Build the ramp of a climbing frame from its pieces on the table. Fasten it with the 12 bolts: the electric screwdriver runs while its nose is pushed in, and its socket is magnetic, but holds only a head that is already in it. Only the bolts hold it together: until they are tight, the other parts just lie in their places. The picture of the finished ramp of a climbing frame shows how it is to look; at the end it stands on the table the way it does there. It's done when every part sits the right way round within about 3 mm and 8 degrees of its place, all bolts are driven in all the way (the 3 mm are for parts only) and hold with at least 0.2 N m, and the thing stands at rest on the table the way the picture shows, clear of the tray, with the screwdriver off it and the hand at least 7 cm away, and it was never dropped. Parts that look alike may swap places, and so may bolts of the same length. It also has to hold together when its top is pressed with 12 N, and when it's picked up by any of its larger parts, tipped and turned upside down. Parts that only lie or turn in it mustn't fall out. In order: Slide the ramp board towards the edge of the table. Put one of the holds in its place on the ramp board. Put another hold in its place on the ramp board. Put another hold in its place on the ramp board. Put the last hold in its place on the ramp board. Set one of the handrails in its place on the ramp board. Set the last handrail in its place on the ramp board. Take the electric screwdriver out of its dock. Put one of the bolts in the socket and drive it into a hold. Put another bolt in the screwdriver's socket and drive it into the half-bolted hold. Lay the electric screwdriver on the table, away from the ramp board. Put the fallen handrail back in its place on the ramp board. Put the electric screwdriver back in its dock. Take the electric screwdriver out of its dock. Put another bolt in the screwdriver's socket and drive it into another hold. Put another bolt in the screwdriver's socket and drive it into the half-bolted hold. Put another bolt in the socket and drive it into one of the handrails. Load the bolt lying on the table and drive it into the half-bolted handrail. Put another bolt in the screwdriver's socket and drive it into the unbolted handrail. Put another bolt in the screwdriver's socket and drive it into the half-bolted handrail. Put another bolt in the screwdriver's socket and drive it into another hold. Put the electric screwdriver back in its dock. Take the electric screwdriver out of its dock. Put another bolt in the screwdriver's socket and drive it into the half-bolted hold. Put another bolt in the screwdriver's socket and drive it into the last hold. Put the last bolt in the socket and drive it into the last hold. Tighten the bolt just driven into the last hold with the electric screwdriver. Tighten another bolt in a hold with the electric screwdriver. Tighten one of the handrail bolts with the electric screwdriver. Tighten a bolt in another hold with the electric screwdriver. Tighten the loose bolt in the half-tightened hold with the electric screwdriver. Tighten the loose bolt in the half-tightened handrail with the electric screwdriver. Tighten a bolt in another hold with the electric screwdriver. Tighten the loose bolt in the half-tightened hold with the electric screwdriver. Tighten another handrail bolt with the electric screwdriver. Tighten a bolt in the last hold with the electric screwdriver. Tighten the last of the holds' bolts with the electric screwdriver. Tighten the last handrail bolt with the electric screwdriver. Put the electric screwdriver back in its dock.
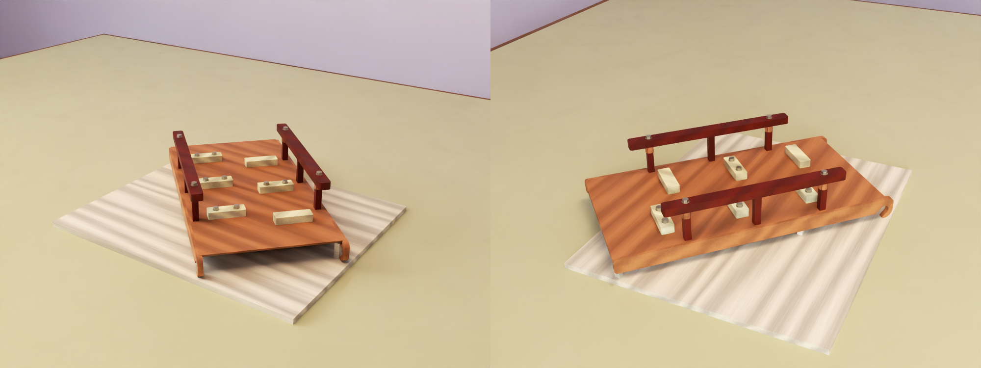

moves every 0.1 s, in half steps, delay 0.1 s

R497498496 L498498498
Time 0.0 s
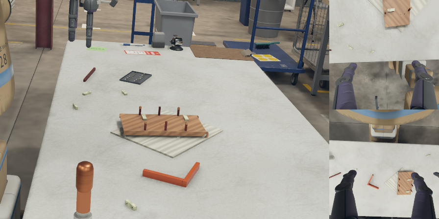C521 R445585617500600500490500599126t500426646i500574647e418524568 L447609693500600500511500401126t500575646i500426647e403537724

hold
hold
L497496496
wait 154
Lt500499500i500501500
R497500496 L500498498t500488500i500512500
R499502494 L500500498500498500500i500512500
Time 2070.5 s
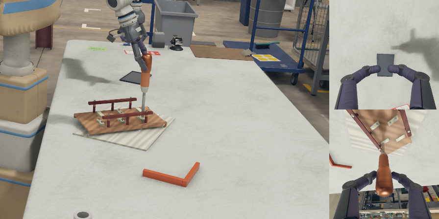C521 R496626683543590496514498599029t500477645i500522645e425548654 L479638795501600500404501526013t500515630i500485631e464555843

hold
hold
hold
Rt500523491
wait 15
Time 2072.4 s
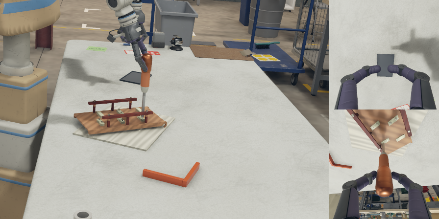C521 R496626683543590496514498599029t500477645i500522645e425548654 L479638795501600500404501526013t500515630i500485631e464555842

hold
hold
hold
hold
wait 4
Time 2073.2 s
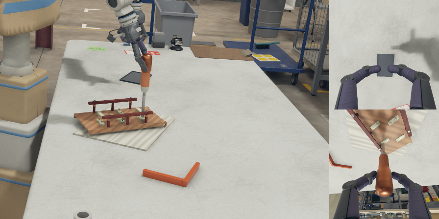C521 R496626683543590496514498599029t500477645i500522645e425548654 L479638795501600500404501526013t500515630i500485631e464555842

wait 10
R496496501
R496494501
hold
R498492498
R498494498
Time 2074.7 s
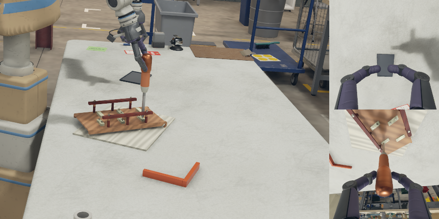C521 R496626683543590496514498599029t500477645i500522645e425548654 L479638795501600500404501526013t500515630i500485631e464555842

hold
R496498499
R496498499
hold
R496498499
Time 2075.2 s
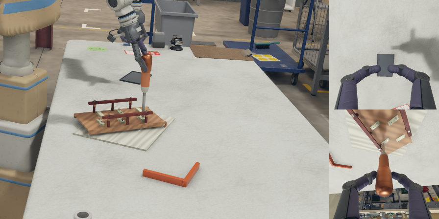C521 R496626683543590496514498599029t500477645i500522645e425548654 L479638795501600500404501526013t500515630i500485631e464555843

hold
hold
hold
R498498498
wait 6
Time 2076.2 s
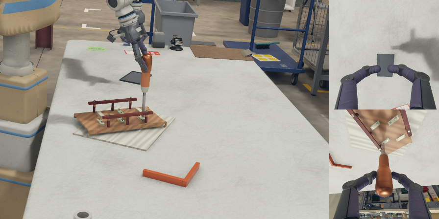C521 R496626683543590496514498599029t500477645i500522645e425548654 L479638795501600500404501526013t500515630i500485631e464555842

hold
hold
hold
hold
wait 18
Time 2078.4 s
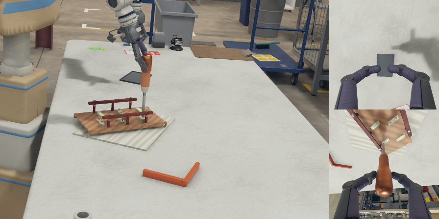C521 R496626683543590496514498599029t500477645i500522645e425548654 L479638795501600500404501526013t500515630i500485631e464555842

hold
R496496501
R496494501
hold
R496492499
R496494499
hold
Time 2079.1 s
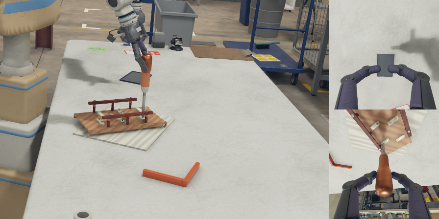C521 R496625683543590496514498599029t500477645i500522645e425548654 L479638795501600500404501526013t500515630i500485631e464555842

R496498499
R496498499
R494498499
R494500499
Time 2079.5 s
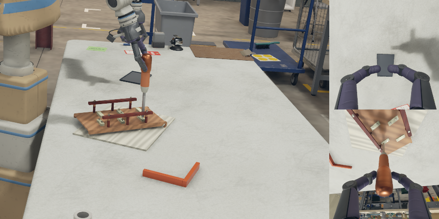C521 R496626683543590496514498599029t500477645i500522645e425548653 L479638795501600500404501526013t500515630i500485631e464555843

hold
hold
hold
hold
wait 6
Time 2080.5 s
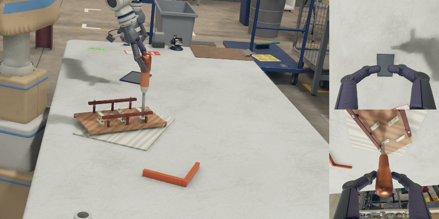C521 R495626683543590496514498599029t500477645i500522645e425548653 L479638795501600500404501526013t500515630i500485631e464555842

hold
hold
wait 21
R498498498
R498494498
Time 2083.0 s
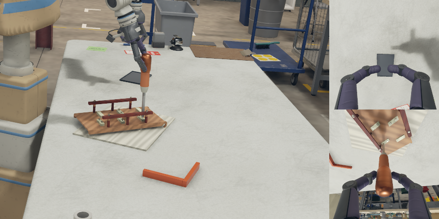C521 R495626683543590496514498599029t500477645i500522645e425548653 L479638795501600500404501526013t500515630i500485631e464555842

R498492498
R496492499
R496492499
R496494499
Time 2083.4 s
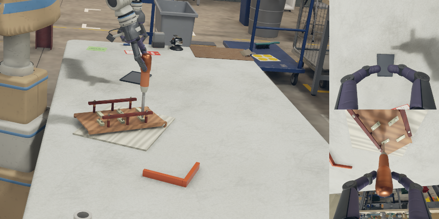C521 R495625683543590496514498599029t500477645i500522645e424548653 L479638795501600500404501526013t500515630i500485631e464555842

hold
R498498500
R498500500
hold
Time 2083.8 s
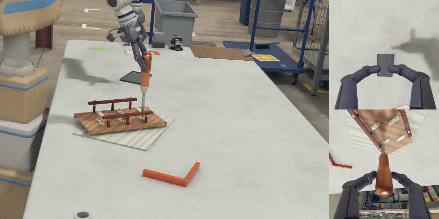C521 R495625683543590496514498599029t500477645i500522645e424548653 L479638795501600500404501526013t500515630i500485631e464555843

R496498499
hold
hold
hold
hold
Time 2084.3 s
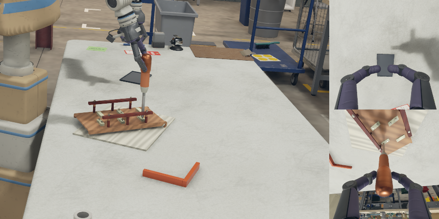C521 R495626683543590496514498599029t500477645i500522645e424548653 L479638795501600500404501526013t500515630i500485631e464555843

hold
hold
hold
hold
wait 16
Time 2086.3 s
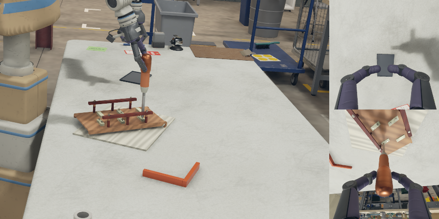C521 R495626683543590496514498599029t500477645i500522645e425548653 L479638795501600500404501526013t500515630i500485631e464555842

hold
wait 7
R498502498
R498506498
R496508499
